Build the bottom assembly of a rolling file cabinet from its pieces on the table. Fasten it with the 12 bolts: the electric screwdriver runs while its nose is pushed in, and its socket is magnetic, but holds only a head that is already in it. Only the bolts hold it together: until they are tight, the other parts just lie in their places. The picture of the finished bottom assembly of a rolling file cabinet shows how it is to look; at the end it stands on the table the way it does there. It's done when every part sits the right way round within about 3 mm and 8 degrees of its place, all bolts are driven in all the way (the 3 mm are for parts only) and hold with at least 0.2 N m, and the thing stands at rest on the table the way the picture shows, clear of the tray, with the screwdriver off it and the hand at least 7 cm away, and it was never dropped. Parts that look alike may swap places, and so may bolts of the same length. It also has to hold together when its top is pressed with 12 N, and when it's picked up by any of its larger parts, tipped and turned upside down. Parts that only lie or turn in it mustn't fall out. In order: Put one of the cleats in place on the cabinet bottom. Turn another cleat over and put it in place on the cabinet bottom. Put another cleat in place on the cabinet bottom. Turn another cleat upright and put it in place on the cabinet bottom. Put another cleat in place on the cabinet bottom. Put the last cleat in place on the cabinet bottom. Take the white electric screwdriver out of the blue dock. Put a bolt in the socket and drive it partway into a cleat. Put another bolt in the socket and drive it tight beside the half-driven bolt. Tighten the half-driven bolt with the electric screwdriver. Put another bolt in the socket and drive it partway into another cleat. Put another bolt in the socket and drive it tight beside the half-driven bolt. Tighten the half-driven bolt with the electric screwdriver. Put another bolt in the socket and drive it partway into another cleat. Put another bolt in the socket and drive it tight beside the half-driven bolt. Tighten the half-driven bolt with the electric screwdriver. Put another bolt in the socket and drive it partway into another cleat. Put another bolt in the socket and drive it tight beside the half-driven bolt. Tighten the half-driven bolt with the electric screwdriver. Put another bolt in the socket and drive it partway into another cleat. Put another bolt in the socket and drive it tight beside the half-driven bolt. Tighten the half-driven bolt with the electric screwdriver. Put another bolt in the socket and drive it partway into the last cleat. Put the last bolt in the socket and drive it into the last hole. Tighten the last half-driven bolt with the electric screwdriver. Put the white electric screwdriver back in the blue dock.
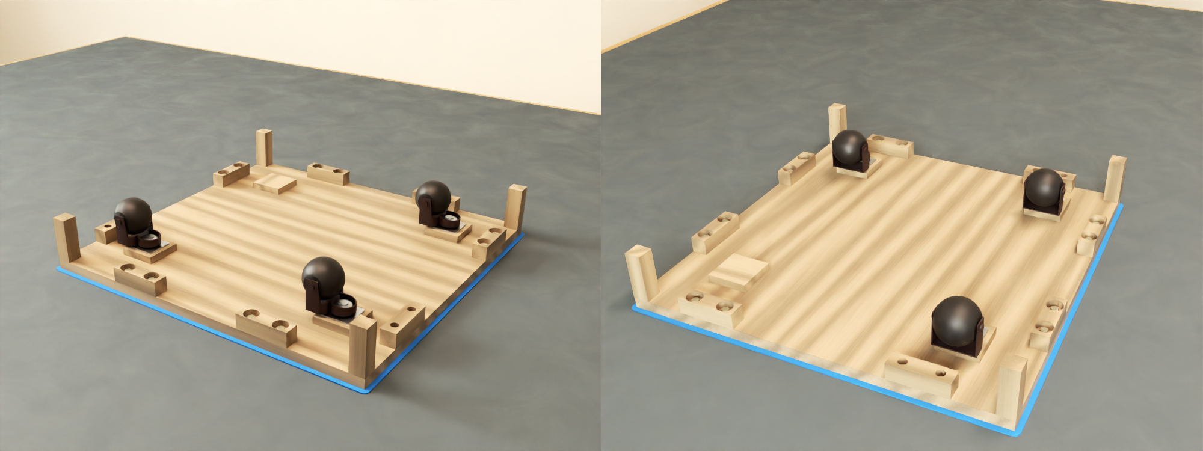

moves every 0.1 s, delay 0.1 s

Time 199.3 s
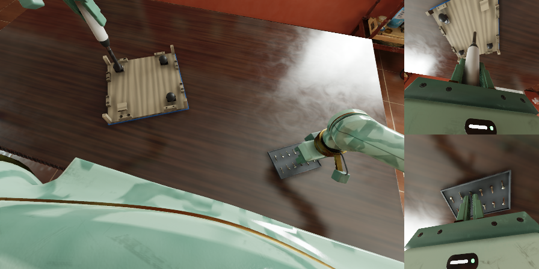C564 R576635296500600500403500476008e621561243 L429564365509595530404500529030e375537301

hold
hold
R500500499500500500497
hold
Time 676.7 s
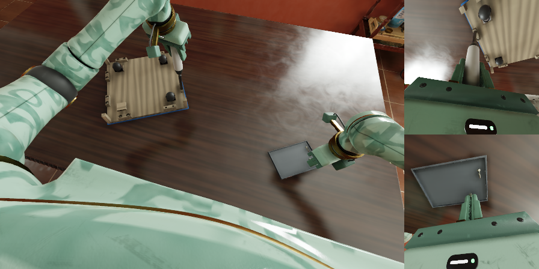C564 R583632294500600501593500536003e623561235 L476595371514595528411500545030e414571317

hold
hold
hold
hold
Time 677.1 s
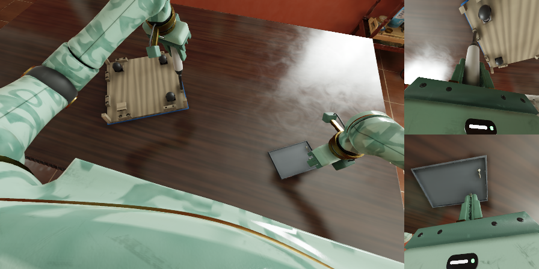C564 R583632294500600501593500536003e623561235 L476595371514595528410500545030e414571317

hold
L500504500
hold
hold
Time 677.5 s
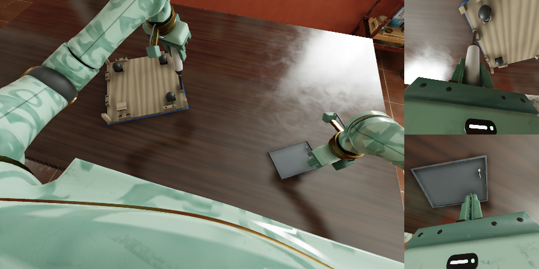C564 R583632294500600501593500536003e623561235 L476595371514595528410500545030e414571317

hold
hold
hold
hold
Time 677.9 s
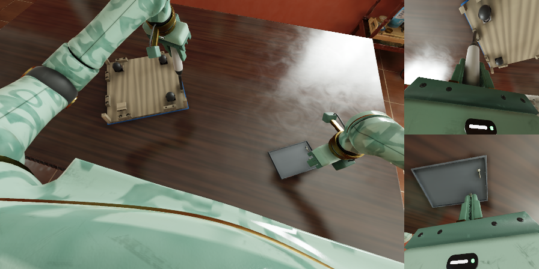C564 R583632294500600501593500536003e623561235 L476595371514595528410500545030e414571317

hold
hold
hold
hold
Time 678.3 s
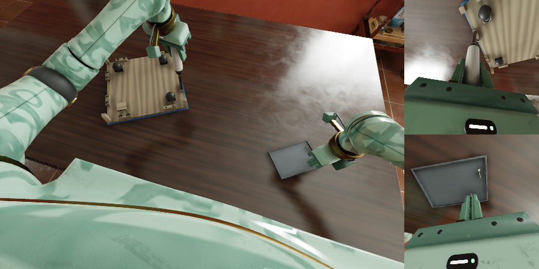C564 R583632294500600501593500536003e623561235 L476595371514595528411500545030e414571317

L500503499
L500504499
hold
hold
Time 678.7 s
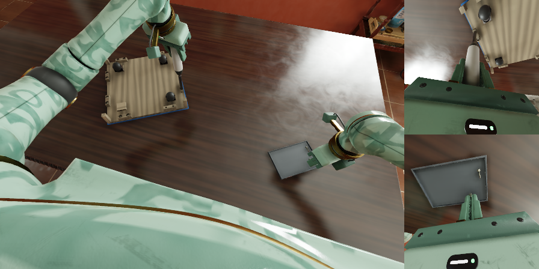C564 R583632294500600501593500536003e623561235 L476596371514595528411500545030e414571317

L501504500
hold
hold
hold
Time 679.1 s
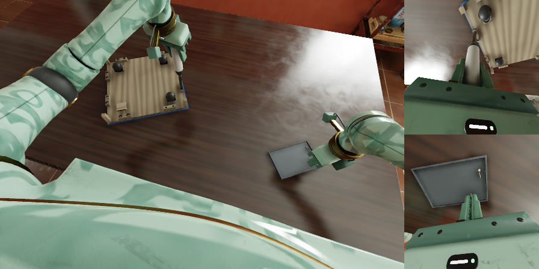C564 R583632294500600501593500536003e623561235 L476596371514595528410500545030e414571317

L500504499
hold
hold
hold
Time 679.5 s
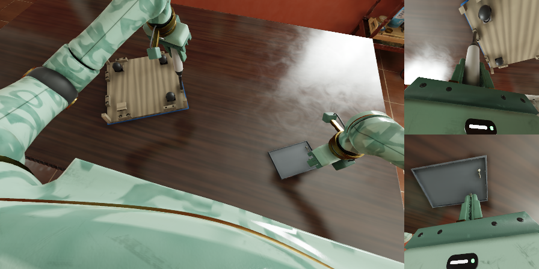C564 R583632294500600501593500536003e623561235 L476596371514595528411500545030e414571317

hold
hold
hold
L500504499
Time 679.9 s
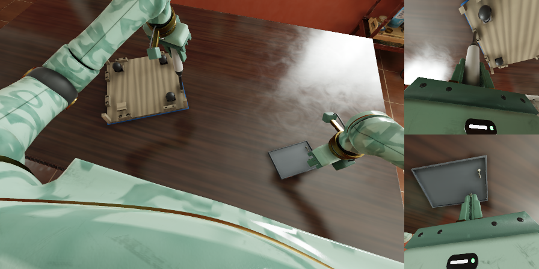C564 R583632294500600501593500536003e623561235 L476596371514595528410500544030e414571317

hold
hold
hold
hold
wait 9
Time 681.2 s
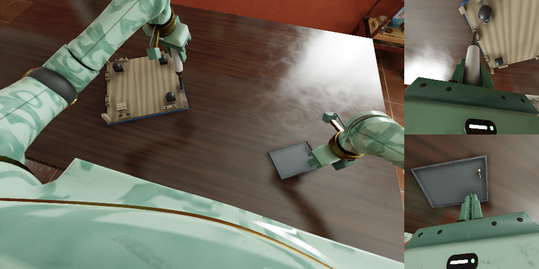C564 R583632294500600501593500536003e623561235 L476596371514595529410500545030e414571317

hold
hold
hold
hold
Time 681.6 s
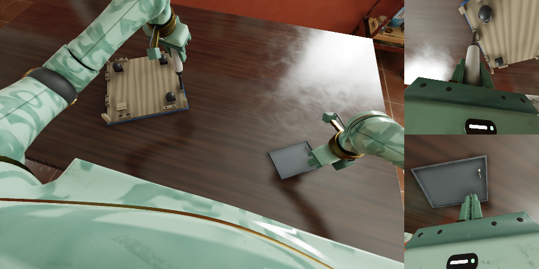C564 R583632294500600501593500536003e623561235 L476596371514595529411500545030e414571317

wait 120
R498497501501501500500 L500501500
R494491504505502499500 L500493500
R488486510511504498500 L502485499
R478484518521508496500 L507478495
R469484524529510496500 L514476490e509489509
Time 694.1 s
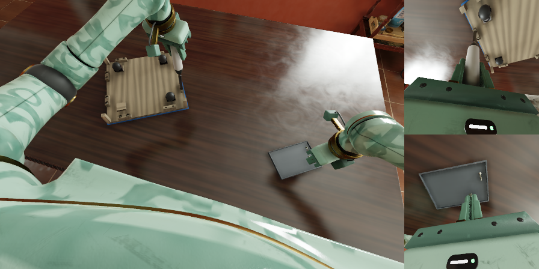C564 R580628296501600508594496533003e623561235 L477593370514595528411500545030e414569317

R465485528534511497500 L526478485500499500500
R464487530537511498500 L536481480500498500500
R463489531538511500500 L541482476
R462489531538510502500 L541483474500499499500e529486512
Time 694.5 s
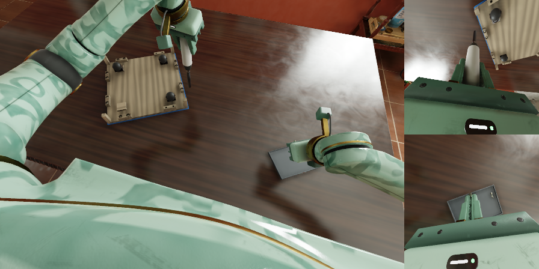C564 R567622307511586551597481512003e618570236 L487585365514595528410500543030e420564322

R462488530538509502500 L541483475500499499500
R462487530539508503500 L541485476500498500500
R462487531539506504500 L540485476e533482508
R463489530537504504500 L539484476500499499500
